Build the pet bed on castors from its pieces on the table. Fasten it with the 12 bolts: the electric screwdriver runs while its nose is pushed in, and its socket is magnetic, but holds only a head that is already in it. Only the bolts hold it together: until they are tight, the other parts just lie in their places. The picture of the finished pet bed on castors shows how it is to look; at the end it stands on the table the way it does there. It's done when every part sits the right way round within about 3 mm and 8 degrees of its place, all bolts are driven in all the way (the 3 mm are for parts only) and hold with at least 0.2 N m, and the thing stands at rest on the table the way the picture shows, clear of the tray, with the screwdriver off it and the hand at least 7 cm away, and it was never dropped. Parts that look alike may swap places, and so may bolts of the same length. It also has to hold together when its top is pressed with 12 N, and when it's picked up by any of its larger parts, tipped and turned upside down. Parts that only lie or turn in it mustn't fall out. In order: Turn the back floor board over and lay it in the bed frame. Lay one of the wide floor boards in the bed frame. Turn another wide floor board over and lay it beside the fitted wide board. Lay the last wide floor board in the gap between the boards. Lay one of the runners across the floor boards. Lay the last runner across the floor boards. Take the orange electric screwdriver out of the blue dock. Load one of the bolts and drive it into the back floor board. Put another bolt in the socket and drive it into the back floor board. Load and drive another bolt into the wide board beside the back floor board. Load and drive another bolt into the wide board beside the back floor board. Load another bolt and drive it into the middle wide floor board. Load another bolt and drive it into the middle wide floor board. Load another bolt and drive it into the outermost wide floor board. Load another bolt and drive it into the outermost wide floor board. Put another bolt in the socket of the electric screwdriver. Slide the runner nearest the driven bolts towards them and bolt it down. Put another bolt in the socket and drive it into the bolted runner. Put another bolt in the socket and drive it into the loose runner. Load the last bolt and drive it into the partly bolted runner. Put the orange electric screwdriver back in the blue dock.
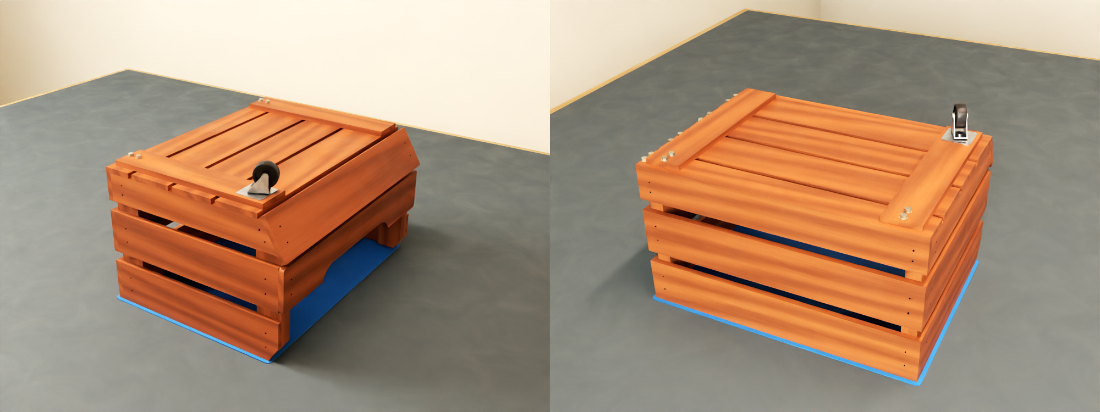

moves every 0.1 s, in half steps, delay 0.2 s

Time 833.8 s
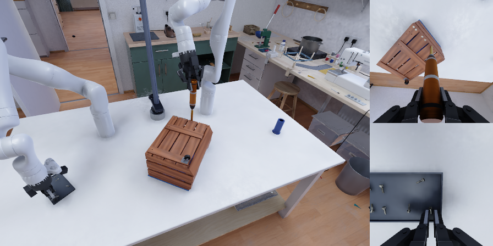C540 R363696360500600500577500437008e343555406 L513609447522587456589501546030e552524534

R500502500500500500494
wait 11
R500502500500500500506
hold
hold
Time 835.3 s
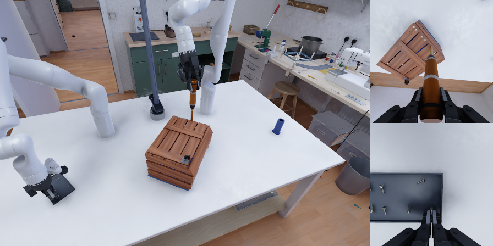C540 R363696360500600500578500437002e343555406 L513609447522587456589501546030e552524534

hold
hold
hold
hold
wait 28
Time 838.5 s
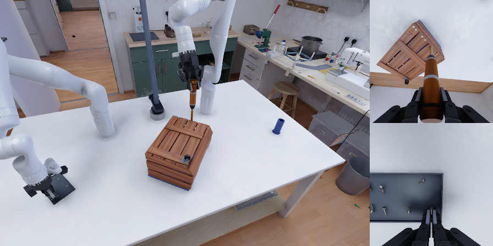C540 R363696360500600500577500437002e343555406 L513609447522587456589501546030e552524534

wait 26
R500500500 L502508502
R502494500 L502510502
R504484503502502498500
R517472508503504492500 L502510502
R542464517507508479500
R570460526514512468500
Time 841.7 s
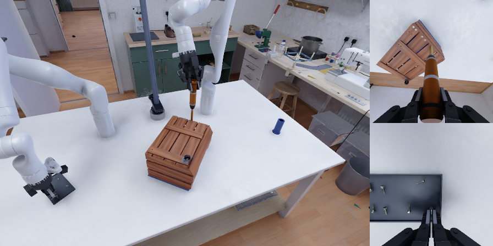C540 R364694361501600501577500436002e342554408 L513609447522587456589501546030e552524534

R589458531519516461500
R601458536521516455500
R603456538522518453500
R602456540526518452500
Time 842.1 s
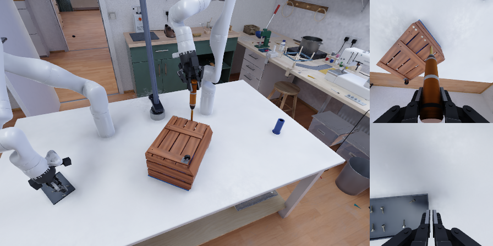C540 R377686365520598508570491430005e335555412 L513610447522587456589501546030e552524534

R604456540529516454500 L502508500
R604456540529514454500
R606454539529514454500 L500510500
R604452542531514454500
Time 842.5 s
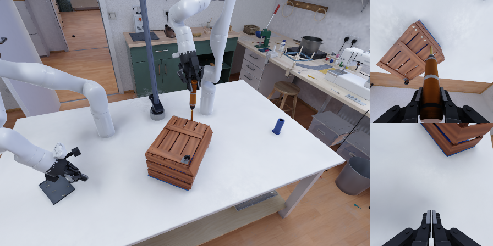C540 R402675374555581521555483418002e323565412 L513610447522587456589501546030e552524534

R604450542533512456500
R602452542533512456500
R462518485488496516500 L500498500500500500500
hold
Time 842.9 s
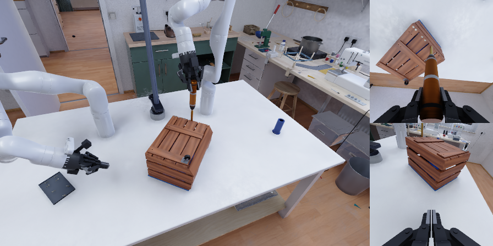C540 R424665383579554529542487410002e315581407 L513610447522587457589501546030e552524534

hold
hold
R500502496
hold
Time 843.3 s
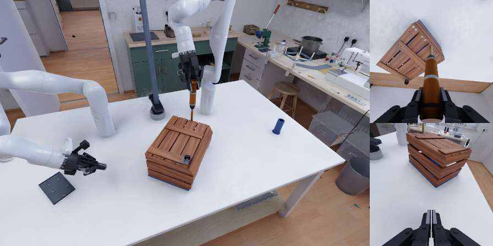C540 R416668380572564527546485412002e318573410 L513609447522587457589500546030e552524534

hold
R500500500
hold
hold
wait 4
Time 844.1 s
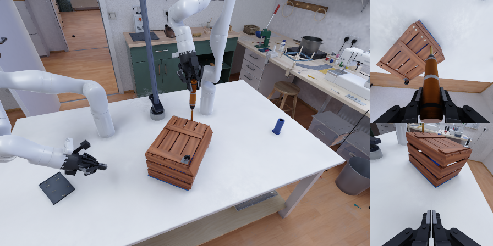C540 R416668380572564527546485412002e318573410 L513609447522587457589500546030e552524534

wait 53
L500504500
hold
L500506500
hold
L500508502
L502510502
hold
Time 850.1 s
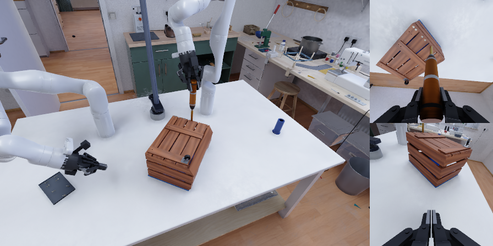C540 R416668380572564527546485412002e318573410 L513610447523587456589500546030e552524534

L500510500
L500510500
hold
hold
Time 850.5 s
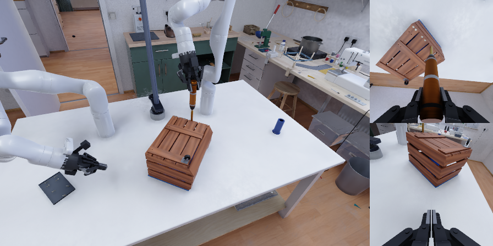C540 R416668380572564527546485412002e318573410 L513610447522587456589500546030e552524534

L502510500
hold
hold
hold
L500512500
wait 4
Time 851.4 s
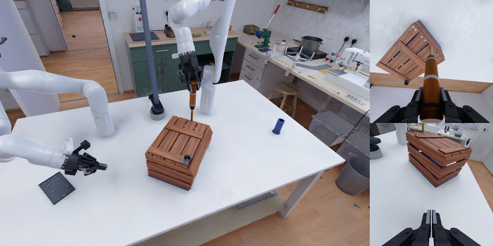C540 R416668380572564527546485412002e318573410 L513610447522587456589500546030e551524533

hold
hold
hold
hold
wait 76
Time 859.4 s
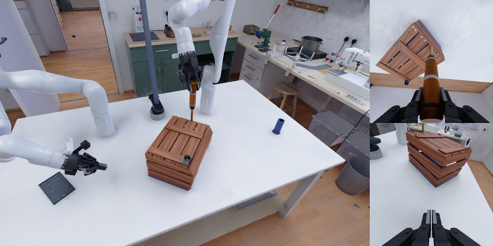C540 R416668380572564527546485412002e318573410 L513610447522587456589500546030e551524533

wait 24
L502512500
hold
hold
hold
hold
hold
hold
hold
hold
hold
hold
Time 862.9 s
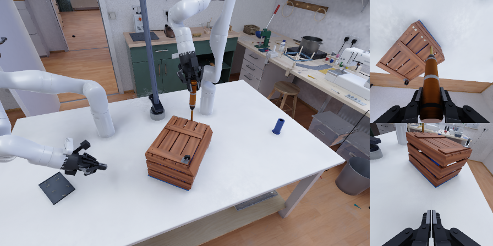C540 R416668380572564527546485412002e318573410 L513610447522587456589500546030e552524534

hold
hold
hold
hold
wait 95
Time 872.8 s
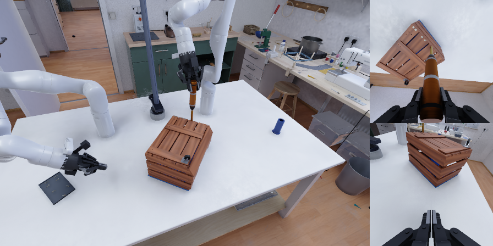C540 R416668380572564526546485412002e318573410 L513610447522587456589500546030e551524534

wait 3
R498500500
R494498499498500502500
R473500495493498509500
R447504493488494516507
R422510488483492524500
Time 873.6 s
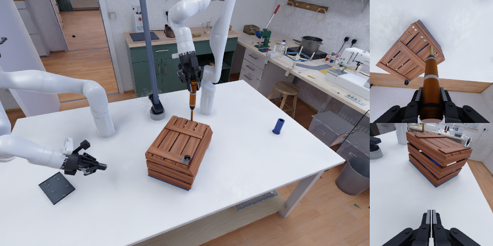C540 R416668380572565526546485413002e318572410 L513610447522587456589500546030e551524534

R409514485480488531500
R399516480476488535500
R390520477476486537500
R390520477479486539500
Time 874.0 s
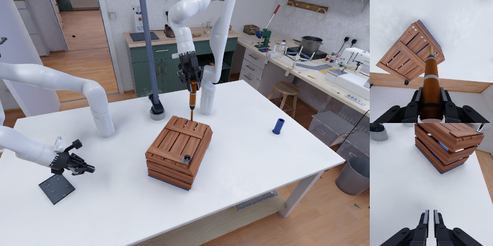C540 R398671377556581520555482419008e322560419 L513610447522587456589500546030e551524534

R391520479481486539500
R395518479481484541500
R395518479481484541500
R405516480482484536500
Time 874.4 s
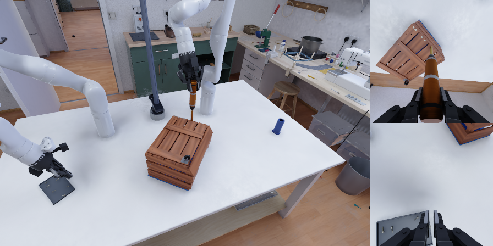C540 R374675372530595511567487427008e329552424 L513610447522587456589500546030e552524534

R415514482486488534500
R442508487491490525500
R469504492494494515500
R488502498
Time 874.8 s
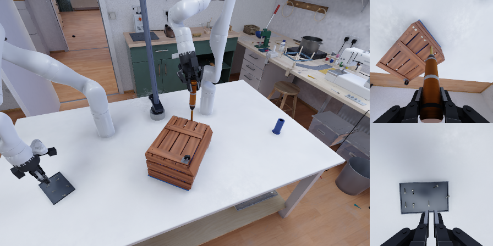C540 R356678369507600502576496435008e334548425 L513610447522587456589500546030e552524534

R498500498
hold
hold
hold
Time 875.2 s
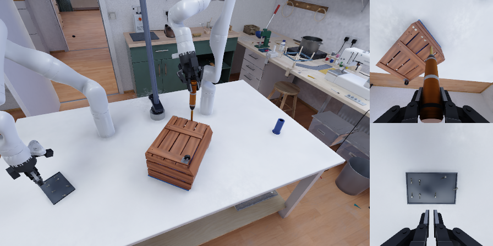C540 R352678368501600500578499437008e336546425 L513610447522587456589500546030e551524534

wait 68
R498504502
R495510507500502502500
R488524518500506500500
R483536522500508500500
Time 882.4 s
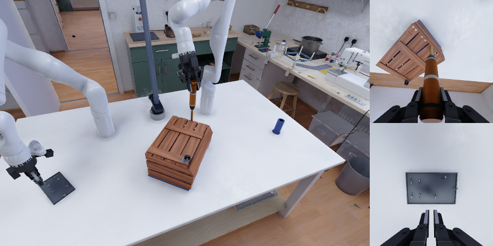C540 R352679368500600500578500437008e336547425 L513610447522587456589500546030e552524534

R475544527500510500500
R477542523500508500500
R482530518500506500500
R493514509498504500500
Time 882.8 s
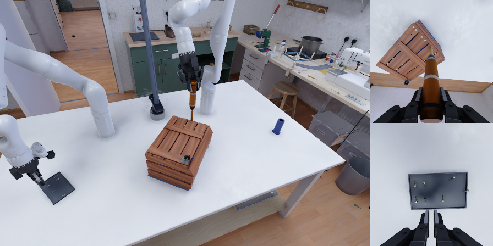C540 R348686372500600500574500433008e334548424 L513610447522587456589500546030e552524534

R499506504
hold
hold
hold
